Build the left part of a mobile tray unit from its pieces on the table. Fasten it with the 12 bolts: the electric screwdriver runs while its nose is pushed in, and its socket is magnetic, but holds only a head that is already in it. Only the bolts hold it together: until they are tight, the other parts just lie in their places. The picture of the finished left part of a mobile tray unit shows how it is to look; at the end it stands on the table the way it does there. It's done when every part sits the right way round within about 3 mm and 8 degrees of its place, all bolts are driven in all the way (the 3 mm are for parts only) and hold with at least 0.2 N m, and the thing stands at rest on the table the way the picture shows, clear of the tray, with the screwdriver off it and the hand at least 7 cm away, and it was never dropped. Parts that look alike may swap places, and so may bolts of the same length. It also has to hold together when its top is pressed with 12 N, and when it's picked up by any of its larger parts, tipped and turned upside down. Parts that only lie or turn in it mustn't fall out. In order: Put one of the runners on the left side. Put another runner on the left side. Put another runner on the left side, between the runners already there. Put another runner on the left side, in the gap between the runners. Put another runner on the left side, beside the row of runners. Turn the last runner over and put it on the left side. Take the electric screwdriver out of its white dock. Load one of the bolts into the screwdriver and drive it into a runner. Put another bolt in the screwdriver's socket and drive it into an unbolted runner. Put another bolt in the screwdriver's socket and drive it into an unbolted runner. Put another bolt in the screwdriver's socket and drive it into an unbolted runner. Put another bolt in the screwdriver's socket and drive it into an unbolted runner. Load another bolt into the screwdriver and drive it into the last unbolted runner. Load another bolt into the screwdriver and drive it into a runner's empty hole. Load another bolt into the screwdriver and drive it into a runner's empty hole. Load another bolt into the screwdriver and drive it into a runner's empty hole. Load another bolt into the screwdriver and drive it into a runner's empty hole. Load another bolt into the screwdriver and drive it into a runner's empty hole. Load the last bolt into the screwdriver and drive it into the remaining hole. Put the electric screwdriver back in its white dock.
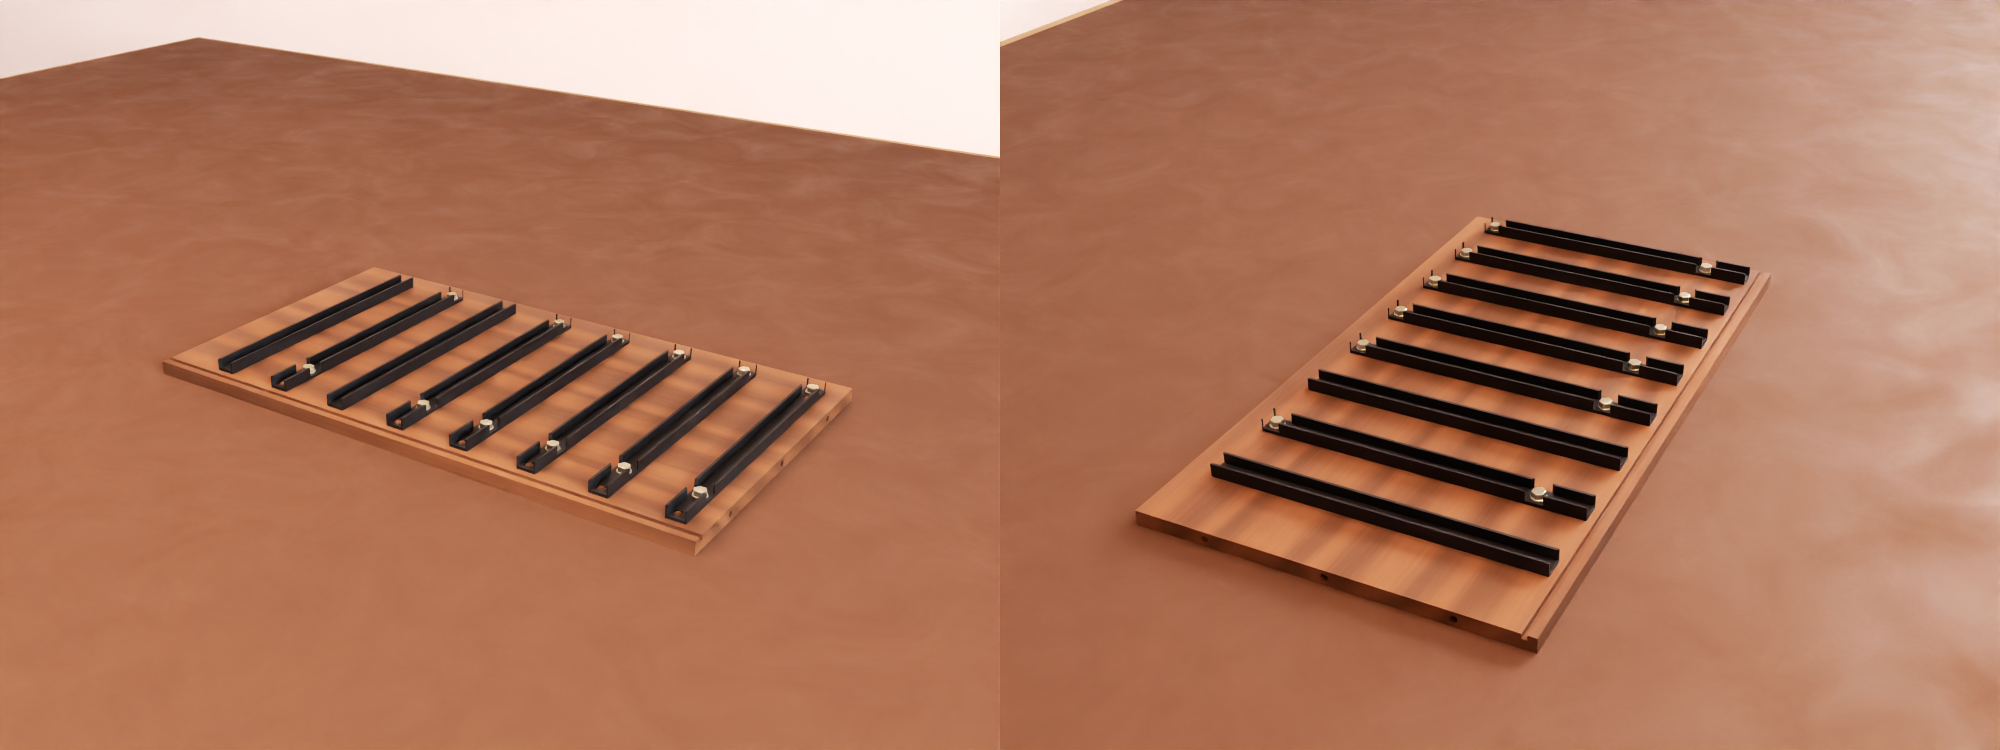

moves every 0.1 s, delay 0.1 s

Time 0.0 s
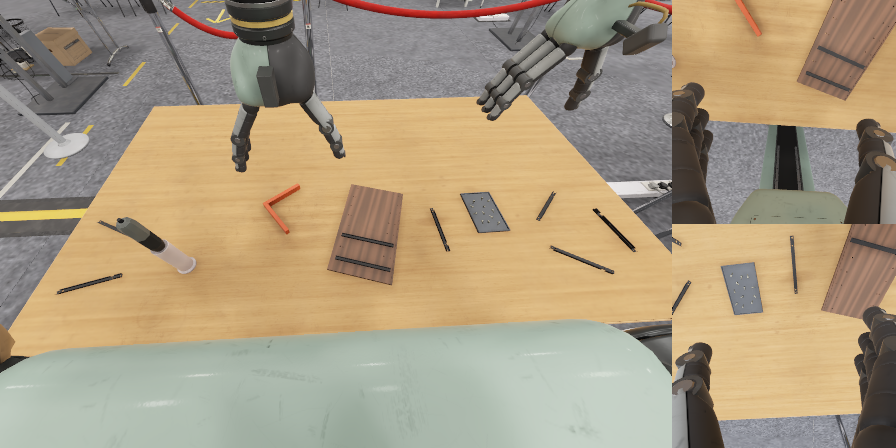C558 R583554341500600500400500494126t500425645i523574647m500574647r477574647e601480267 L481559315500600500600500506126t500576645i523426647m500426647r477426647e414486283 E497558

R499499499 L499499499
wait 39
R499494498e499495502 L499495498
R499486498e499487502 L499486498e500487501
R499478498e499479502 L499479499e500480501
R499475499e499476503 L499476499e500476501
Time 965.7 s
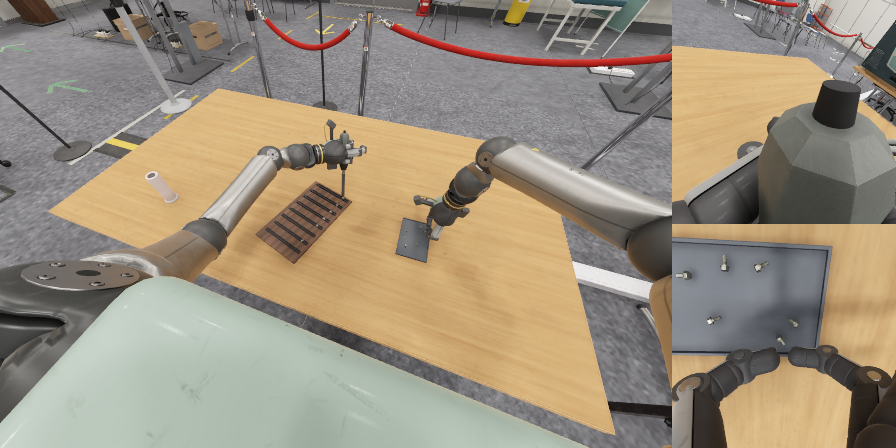C555 R573653347490599508520495598006t500487629i523602629m500511631r477602629e610562277 L521620405590516540543468416000t500495637i523533550m500516575r477533549e423610308 E520555

Li496455471m503473445r504453470
Li496455471m504474444r504453470
Li496455471m503473445r504453470
Li496455471m504474444r504453470
Li496455471m503473445r504453470
Li496455471m504474444r504453470
Li496455471m503473445r504453470
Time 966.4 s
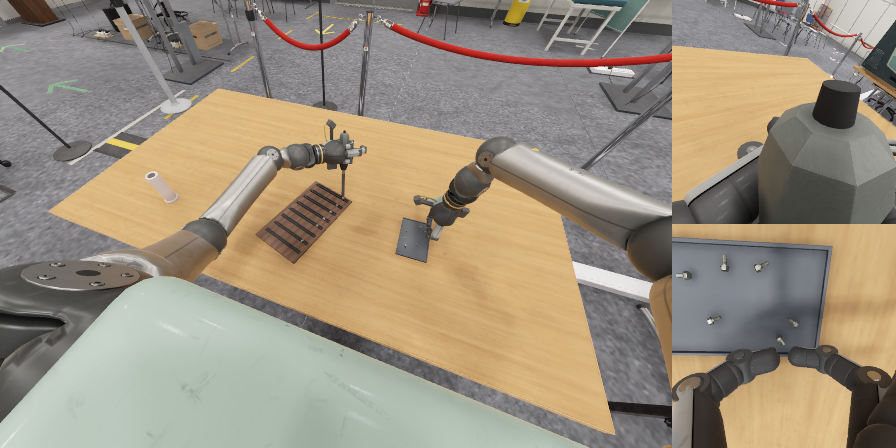C555 R573653347490599508520495598006t500487629i523602629m500511631r477602629e610562277 L521620405590516540543468416000t500495637i523533550m500516575r477533549e423610308 E520555

Li496455471m504474444r504453470
Li496455471m503473445r504453470
Li496455471m504474444r504453470
Li496455471m503473445r504453470
Li496455471m504474444r504453470
Li496455471m503473445r504453470
Li496455471m504474444r504453470
Li496455471m503473445r504453470
Li496455471m504474444r504453470
Li496455471m503473445r504453470
Li496455471m504474444r504453470
Li496455471m503473445r504453470
Li496455471m504474444r504453470
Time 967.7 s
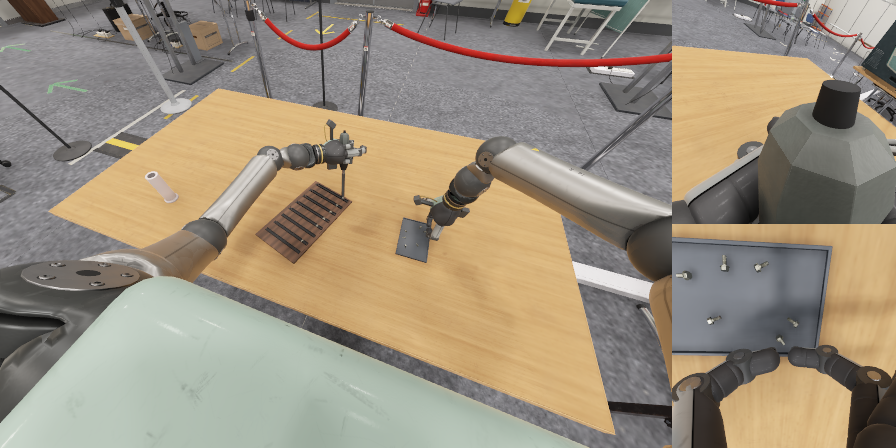C555 R573653347490599508520495598006t500487629i523602629m500511631r477602629e610562277 L521620405590516540543468416000t500495637i523533550m500516575r477533549e423610308 E520555

Li496455471m503473445r504453470
Li496455471m504474444r504453470
Li496455471m503473445r504453470
Li496455471m504474444r504453470
Li496455471m503473445r504453470
Li496455471m504474444r504453470
Li496455471m503473445r504453470
Li496455471m504474444r504453470
Li496455471m503473445r504453470
Li496455471m504474444r504453470
Li496455471m503473445r504453470
Li496455471m504474444r504453470
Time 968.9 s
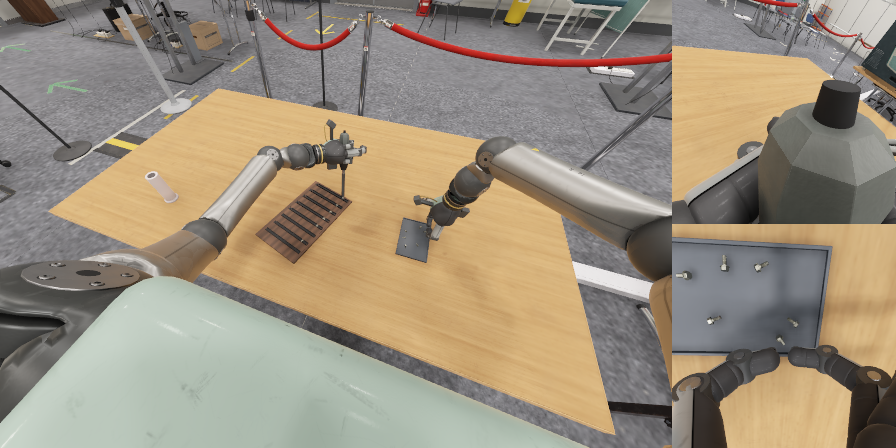C555 R573653347490599508520495598006t500487629i523602629m500511631r477602629e610562277 L521620405590516540543468416000t500495637i523533550m500516575r477533549e423610308 E520555

Li496455471m503473445r504453470
Li496455471m504474444r504453470
Li496455471m503473445r504453470
Li496455471m504474444r504453470
R501500499500498501500 Li496455471m503473445r504453470
R501501499499495501500 Li496455471m504474444r504453470
R500502499499492500500 Li496455471m503473445r504453470
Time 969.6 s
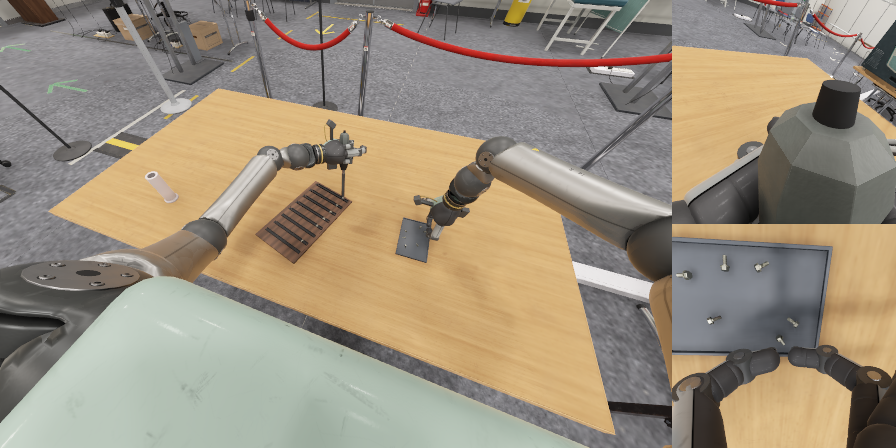C555 R573653347489599507519495598006t500487629i523602629m500511631r477602629e610562277 L521620405590516540543468416000t500495637i523533550m500516575r477533549e423610308 E520555

R499503500499490500500 Li496455471m504474444r504453470
R499504499499488500500 Li496455471m503473445r504453470
R500504499499488500500e491497507 Li496455471m504474444r504453470
R500504499499491500500 Li496455471m503473445r504453470
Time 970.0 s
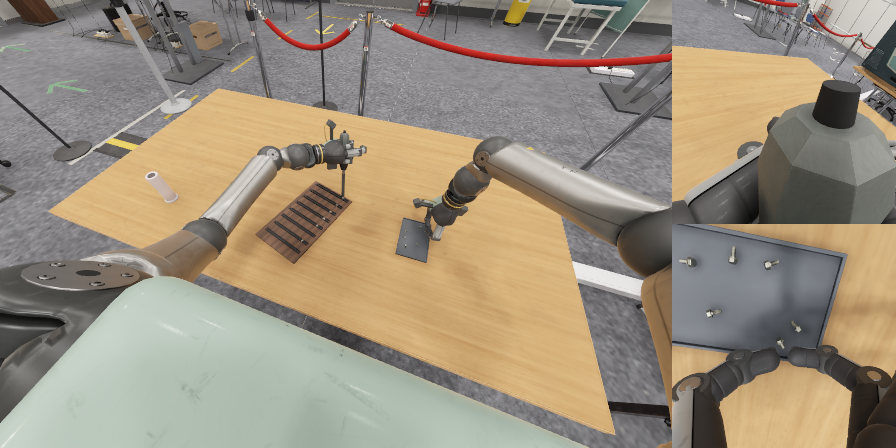C555 R573655347488599504505497600006t500487629i523602629m500511631r477602629e607562279 L521620405590516540543468416000t500495637i523533550m500516575r477533549e423610308 E520555

R500504499500494500500 Li496455471m504474444r504453470
R500505498 Li496455471m503473445r504453470
R500505498 Li496455471m504474444r504453470
R500504499 Li496455471m503473445r504453470
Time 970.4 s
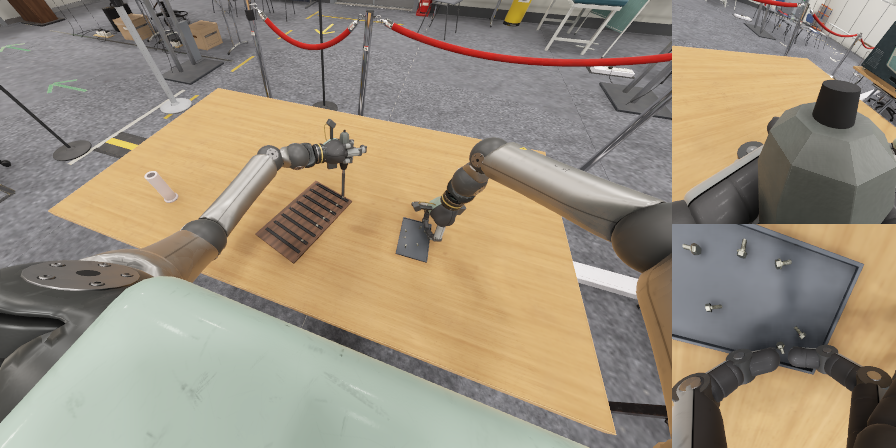C555 R573657347488599502495497600006t500487629i523602629m500511631r477602629e606562280 L521619405590516540543468416000t500495637i523533550m500516575r477533549e423610308 E520555

R501499499 Li496455471m504474444r504453470
R501498498 Li496455471m503473445r504453470
Li496455471m504474444r504453470
Li496455471m503473445r504453470
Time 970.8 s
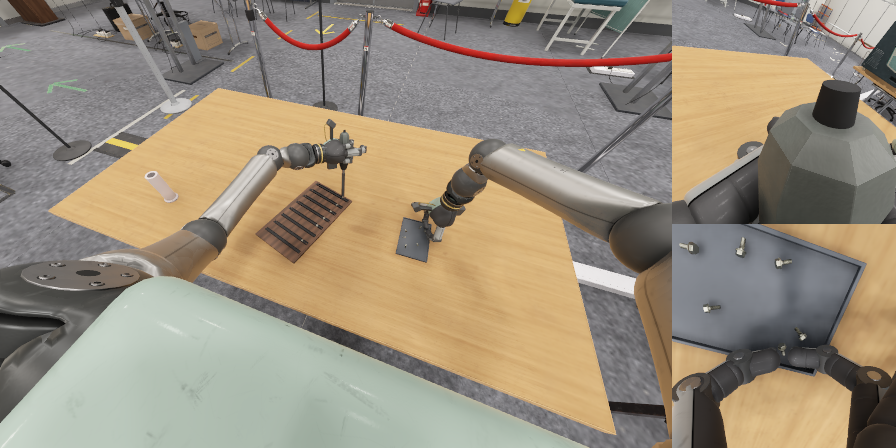C555 R573657347488599502495498600006t500488628i523602629m500511631r477602629e606562280 L521619406590516540543468416000t500495637i523533550m500516575r477533549e423610308 E520555

Li496455471m504474444r504453470
Rt500499501 Li496455471m503473445r504453470
Li496455471m504474444r504453470
Li496455471m503473445r504453470
Li496455471m504474444r504453470
Li496455471m503473445r504453470
Li496455471m504474444r504453470
Li496455471m504473445r504453470
Li496455471m504474444r504453470
Li496455471m504473445r504453470
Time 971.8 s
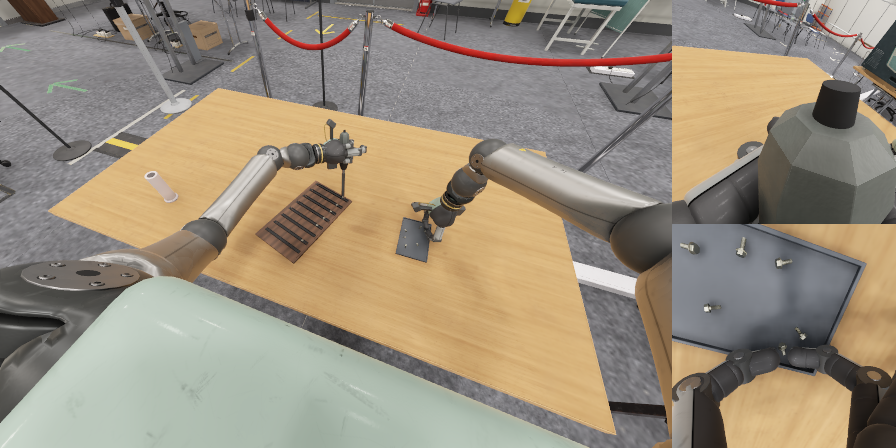C555 R573657347488599502495497600006t500487629i523602629m500511631r477602629e606562280 L521619405590516540543468416000t500495637i523533550m500516575r477533549e423610308 E520555

Li496455471m504474444r504453470
Li496455471m504473445r504453470
Li496455471m504474444r504453470
Li496455471m504473445r504453470
Li496455471m504474444r504453470
Li496455471m504473445r504453470
Li496455471m504474444r504453470
Rt500500501 Li496455471m504473445r504453470
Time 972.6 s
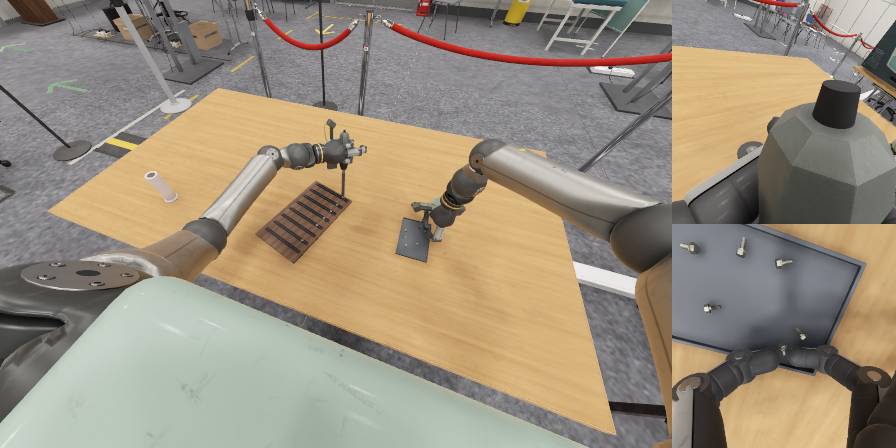C555 R573657347488599502495497600006t500487629i523602629m500511631r477602629e606562280 L521619405590516540543468416000t500495637i523533550m500516575r477533549e423610308 E520555

Li496455471m504474444r504453470
Li496455471m504473445r504453470
Li496455471m504474444r504453470
Rt500499501 Li496455471m504473445r504453470
Li496455471m504474444r504453470
Li496455471m504473445r504453470
Li496455471m504474444r504453470
Li496455471m504473445r504453470
Rt500499500 Li496455471m504474444r504453470
Li496455471m504473445r504453470
Li496455471m504474444r504453470
Li496455471m504473445r504453470
Li496455471m504474444r504453470
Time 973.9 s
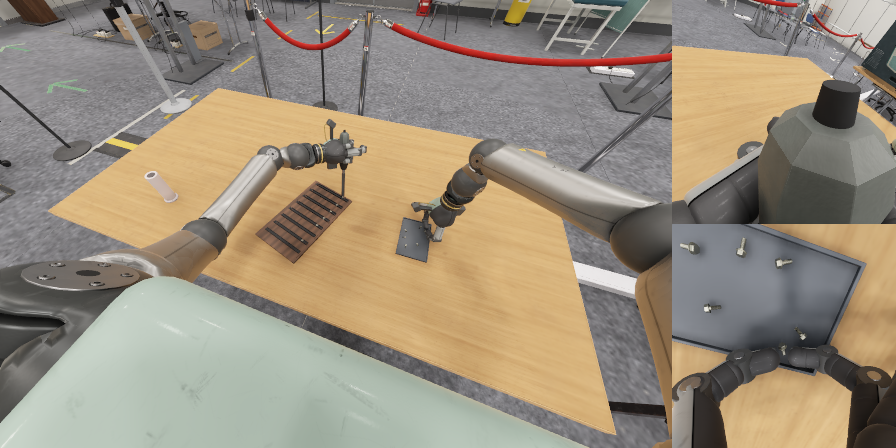C555 R573657347488599502495497600006t500487629i523602629m500511631r477602629e606562280 L521619406590516540543468416000t500495637i523533550m500516575r477533549e423610308 E520555

Li496455471m504473445r504453470
Li496455471m504474444r504453470
Li496455471m504473445r504453470
Li496455471m504474444r504453470
Li496455471m504473445r504453470
Li496455471m504474444r504453470
Li496455471m504473445r504453470
Li496455471m504474444r504453470
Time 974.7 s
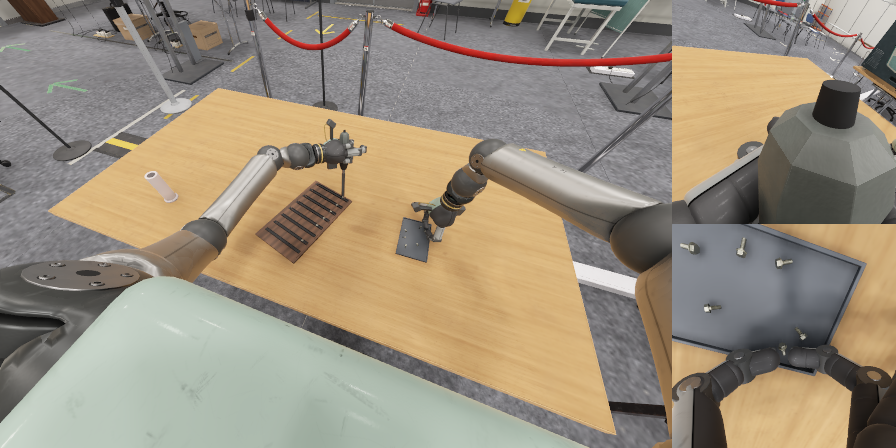C555 R573657347488599502495497600006t500487629i523602629m500511631r477602629e606562280 L521619405590516540543468416000t500495637i523533550m500516575r477533549e423610308 E520555

Li496455471m504473445r504453470
Li496455471m504474444r504453470
Li496455471m504473445r504453470
Li496455471m504474444r504453470
Li496455471m504473445r504453470
Li496455471m504474444r504453470
Li496455471m504473445r504453470
Li496455471m504474444r504453470
Li496455471m504473445r504453470
Li496455471m504474444r504453470
Li496455471m504473445r504453470
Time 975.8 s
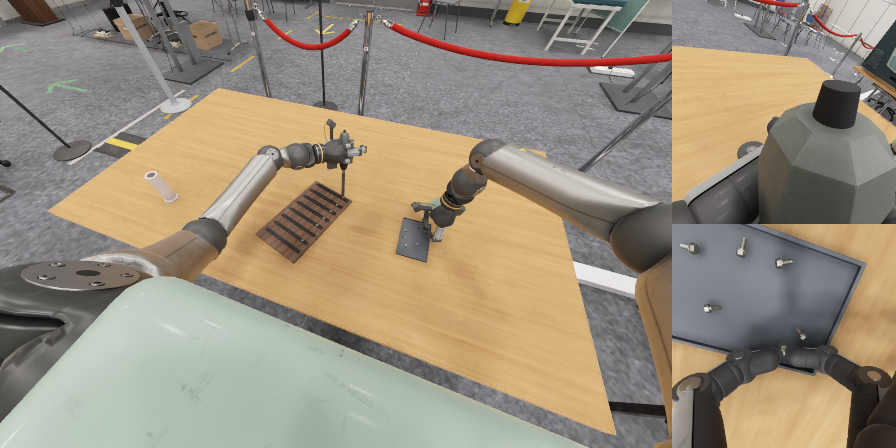C555 R573657347488599502495497600006t500487629i523602629m500511631r477602629e606562280 L521619405590516540543468416000t500495637i523533550m500516575r477533549e423610308 E520555

Li496455471m504474444r504453470
Li496455471m504473445r504453470
Li496455471m504474444r504453470
Li496455471m504473445r504453470
Li496455471m504474444r504453470
Li496455471m504473445r504453470
Li496455471m504474444r504453470
Li496455471m504473445r504453470
Li496455471m504474444r504453470
Li496455471m504473445r504453470
Li496455471m504474444r504453470
Li496455471m504473445r504453470
Li496455471m504474444r504453470
Li496455471m504473445r504453470
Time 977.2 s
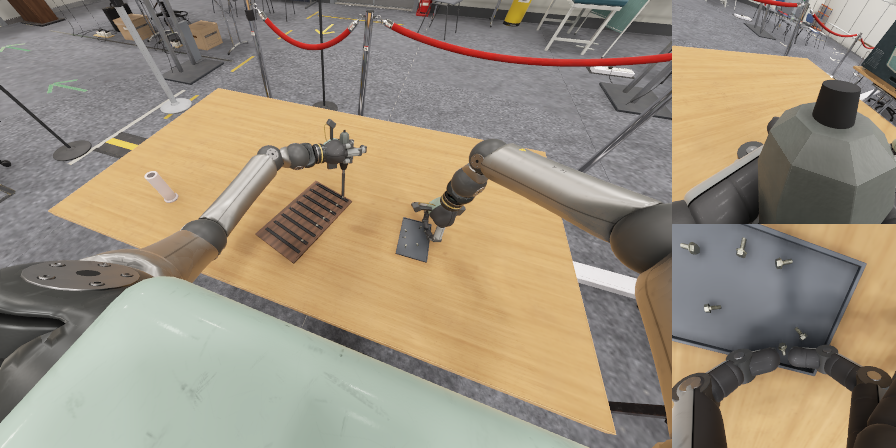C555 R573657347488599502495497600006t500487629i523602629m500511631r477602629e606562280 L521619405590516540543468416000t500495637i523533550m500516575r477533549e423610308 E520555

Li496455471m504474444r504453470
Li496455471m504473445r504453470
Li496455471m504474444r504453470
Li496455471m504473445r504453470
Li496455471m504474444r504453470
Li496455471m504473445r504453470
Li496455471m504474444r504453470
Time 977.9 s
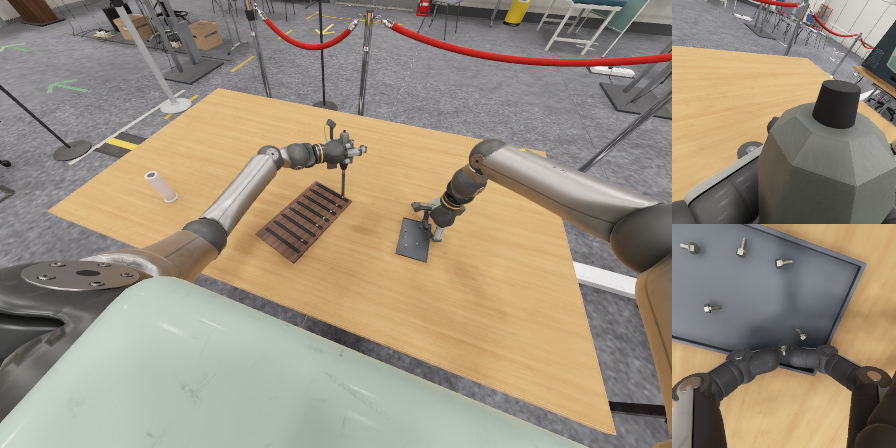C555 R573657347488599502495497600006t500487629i523602629m500511631r477602629e606562280 L521619405590516540543468416000t500495637i523533550m500516575r477533549e423610308 E520555

L501500498i496455471m504473445r504453470
L501502498i496455471m504474444r504453470
L500503499i496455471m504473445r504453470
L500503499i496455471m504474444r504453470
L501503498i496455471m504473445r504453470
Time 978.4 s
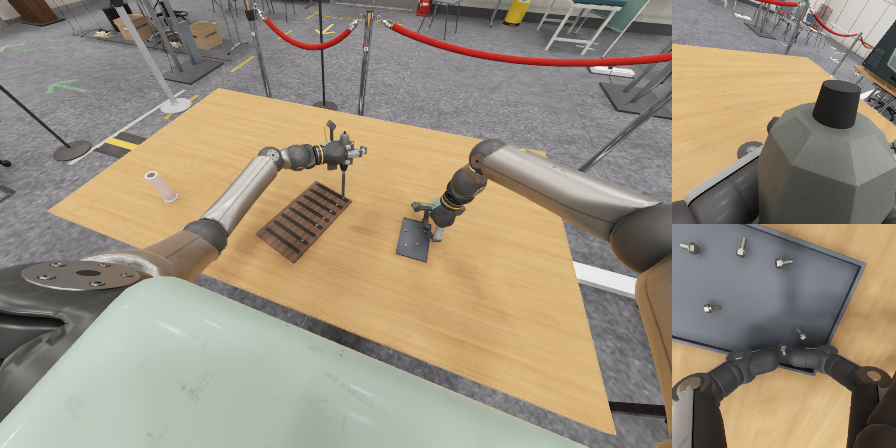C555 R573657347488599502495497600006t500487629i523602629m500511631r477602629e606562280 L521621406590516540543468416000t500495637i523533550m500516575r477533549e423610308 E520555

L501503498i496455471m504474444r504453470
L500498498i496455471m504473445r504453470
Li496455471m504474444r504453470
Li496455471m504473445r504453470
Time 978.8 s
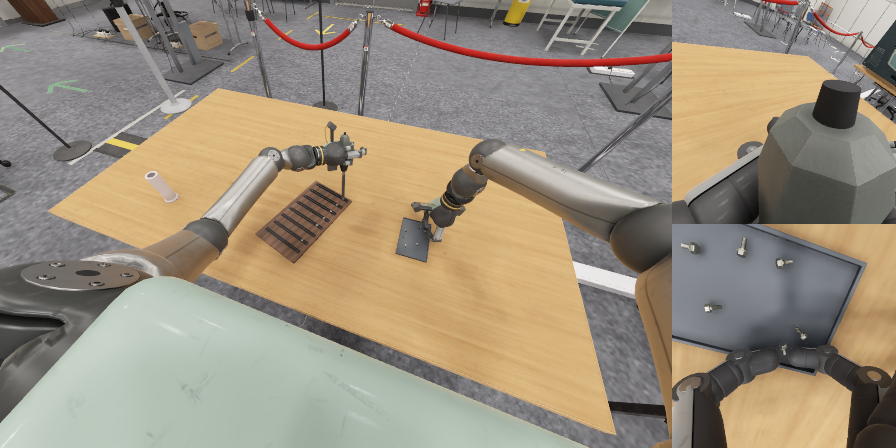C555 R573657347488599502495497600006t500487629i523602629m500511631r477602629e606562280 L521621406590517540543467416000t500495637i523533550m500516575r477533549e423610308 E520555

Li496455471m504474444r504453470
Li496455471m504473445r504453470
Li496455471m504474444r504453470
Li496455471m504473445r504453470
Li496455471m504474444r504453470
Li496455471m504473445r504453470
Li496455471m504474444r504453470
Li496455471m504473445r504453470
Li496455471m504474444r504453470
Li496455471m504473445r504453470
Li496455471m504474444r504453470
Li496455471m504473445r504453470
Li496455471m504474444r504453470
Li496455471m504473445r504453470
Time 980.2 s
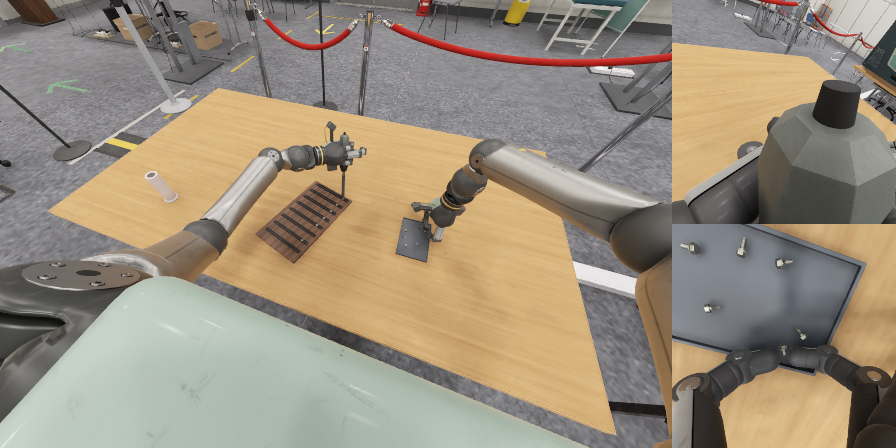C555 R573657347488599502495497600006t500487629i523602629m500511631r477602629e606562280 L521621405590516540543468416000t500495637i523533550m500516575r477533549e423611308 E520555

Li496455471m504474444r504453470
Li496455471m504473445r504453470
Li496455471m504474444r504453470
Li496455471m504473445r504453470
Li496455471m504474444r504453470
Rt500500501 Li496455471m504473445r504453470
Li496455471m504474444r504453470
Li496455471m504473445r504453470
Li496455471m504474444r504453470
Li496455471m504473445r504453470
Li496455471m504474444r504453470
Li496455471m504473445r504453470
Li496455471m504474444r504453470
Li496455471m504473445r504453470
Li496455471m504474444r504453470
Rt500499500 Li496455471m504473445r504453470
Li496455471m504474444r504453470
Li496455471m504473445r504453470
Li496455471m504474444r504453470
Li496455471m504473445r504453470
Li496455471m504474444r504453470
Li496455471m504473445r504453470
Rt500500499 Li496455471m504474444r504453470
Rt500500499 Li496455471m504473445r504453470
Rt500500501 Li496455471m504474444r504453470
Rt500500501 Li496455471m504473445r504453470
Li496455471m504474444r504453470
Li496455471m504473445r504453470
Li496455471m504474444r504453470
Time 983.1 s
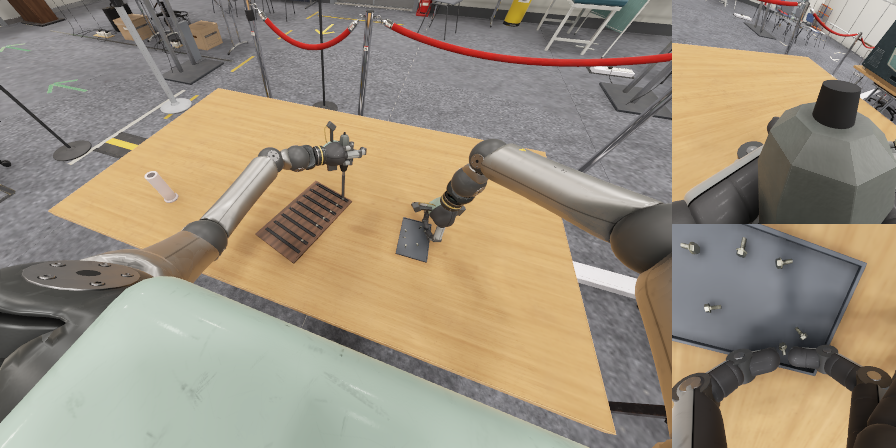C555 R573657347488599502495497600006t500487629i523602629m500511631r477602629e606562280 L521621405590516540543468416000t500495637i523533550m500516575r477533549e423611308 E520555

Li496455471m504473445r504453470
Li496455471m504474444r504453470
Li496455471m504473445r504453470
Li496455471m504474444r504453470
Li496455471m504473445r504453470
Li496455471m504474444r504453470
Li496455471m504473445r504453470
Li496455471m504474444r504453470
Li496455471m504473445r504453470
Li496455471m504474444r504453470
Li496455471m504473445r504453470
Li496455471m504474444r504453470
Li496455471m504473445r504453470
Rt500499501 Li496455471m504474444r504453470
Li496455471m504473445r504453470
Li496455471m504474444r504453470
Li496455471m504473445r504453470
Li496455471m504474444r504453470
Li496455471m504473445r504453470
Li496455471m504474444r504453470
Li496455471m504473445r504453470
Li496455471m504474444r504453470
Li496455471m504473445r504453470
Li496455471m504474444r504453470
Li496455471m504473445r504453470
Li496455471m504474444r504453470
Li496455471m504473445r504453470
Rt500499500 Li496455471m504474444r504453470
Li496455471m504473445r504453470
Li496455471m504474444r504453470
Li496455471m504473445r504453470
Li496455471m504474444r504453470
Li496455471m504473445r504453470
Rt500500501 Li496455471m504474444r504453470
Li496455471m504473445r504453470
Li496455471m504474444r504453470
Li496455471m504473445r504453470
Li496455471m504474444r504453470
Li496455471m504473445r504453470
Li496455471m504474444r504453470
Li496455471m504473445r504453470
Li496455471m504474444r504453470
Li496455471m504473445r504453470
Rt500499500 Li496455471m504474444r504453470
L501499499i496455471m504473445r504453470
L502499500i496455471m504474444r504453470
Li496455471m504473445r504453470
Li496455471m504474444r504453470
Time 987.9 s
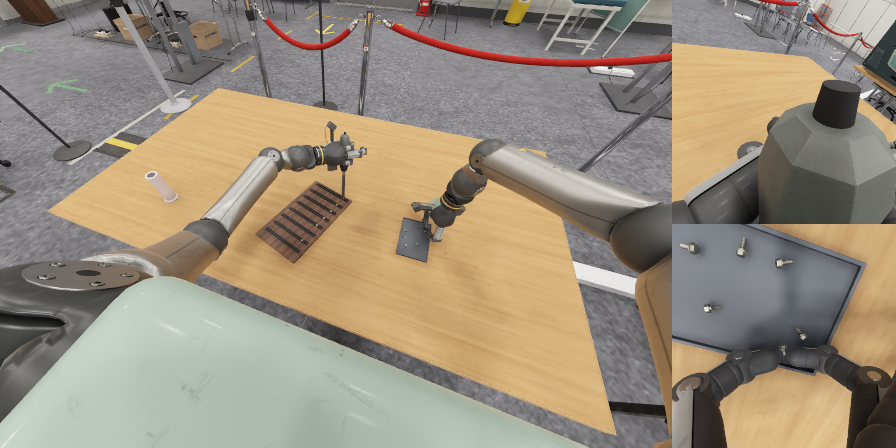C555 R573657347488599502495497600006t500487629i523602629m500511631r477602629e606562280 L522621406590516540543468416000t500495637i523533550m500516575r477533549e424610308 E520555

L500499500i496455471m504473445r504453470
Li496455471m504474444r504453470
L500498500i496455471m504473445r504453470
L500497497503500500500i496455471m504474444r504453470
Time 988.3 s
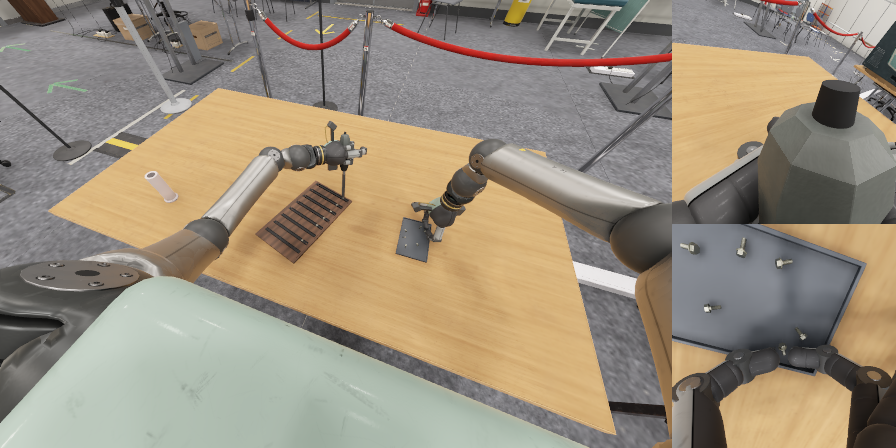C555 R573657347488599502495497600006t500487629i523602629m500511631r477602629e606562280 L522621406590517540543467416000t500495637i523533550m500516575r477533549e424610309 E520555

L500492488509500500500i496455471m504473445r504453470
L500489479514500500500i496455471m504474444r504453470
L500489477517500500500i496455471m504473445r504453470
Rt500500501 L500490477517500500500i496455471m504474444r504453470
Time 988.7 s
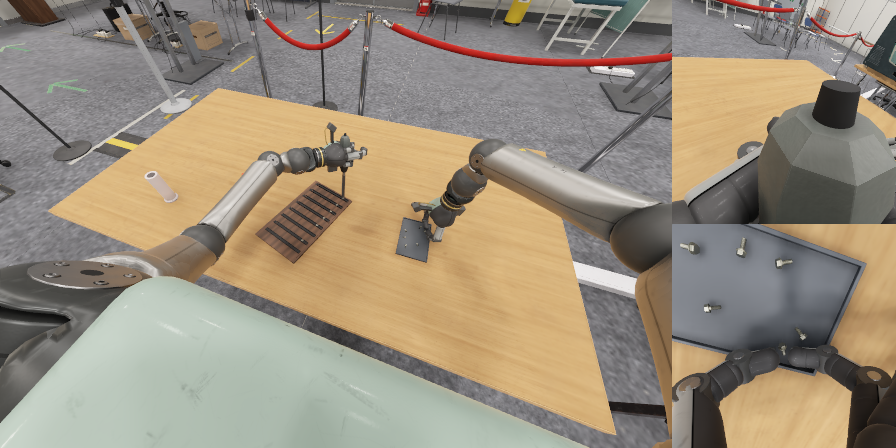C555 R573657347488599502495497600006t500487629i523602629m500511631r477602629e606562280 L522619402590512542543477413000t500495637i523533550m500516575r477533549e421613304 E520555

L501491476516500500500i496455471m504473445r504453470
L501494479514500500500i496455471m504474444r504453470
L501497489i496455471m504473445r504453470
Li496455471m504474444r504453470
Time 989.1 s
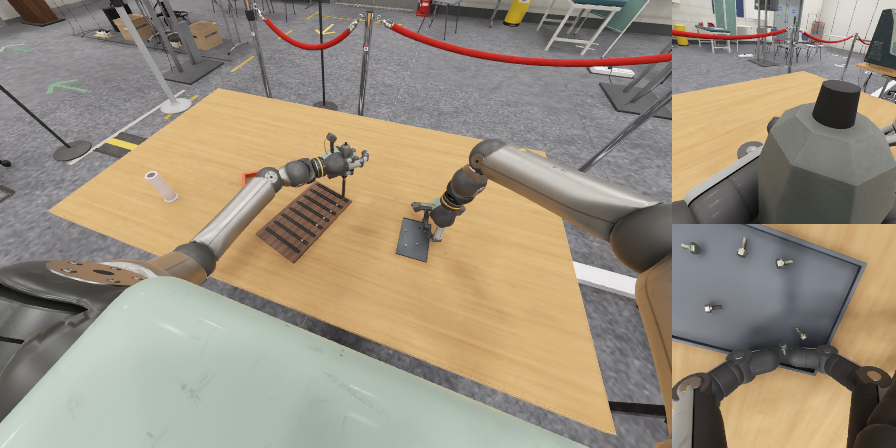C555 R573657347488599502495497600006t500487629i523602629m500511631r477602629e606562280 L522616393590502544544499410000t500495637i523533550m500516575r477533549e417618296 E520555

Li496455471m504473445r504453470
Li496455471m504474444r504453470
Li496455471m504473445r504453470
Li496455471m504474444r504453470
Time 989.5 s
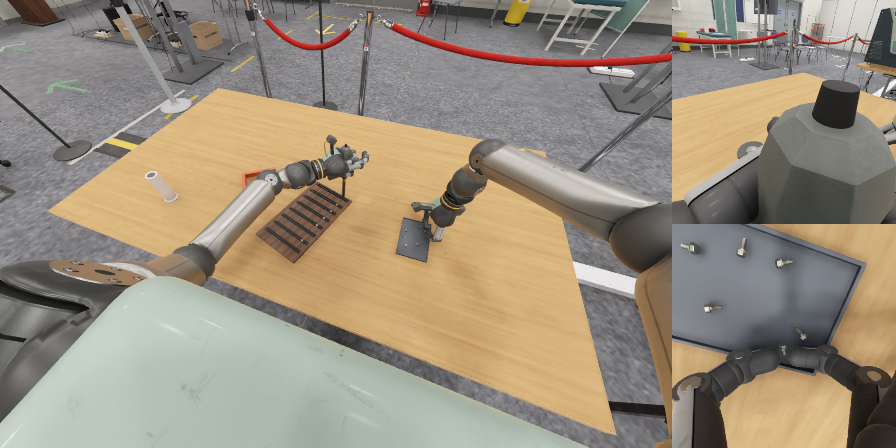C555 R573657347488599502495498600006t500487629i523602629m500511631r477602629e606562280 L522616392590501543543500410000t500495637i523533550m500516575r477533549e417618296 E520555

Li496455471m504473445r504453470
Rt500499500 Li496455471m504474444r504453470
L500499498i496455471m504473445r504453470
L500501498i496455471m504474444r504453470
L500503499i496455471m504473445r504453470
L501506499i496455471m504474444r504453470
L501509499i496455471m504473445r504453470
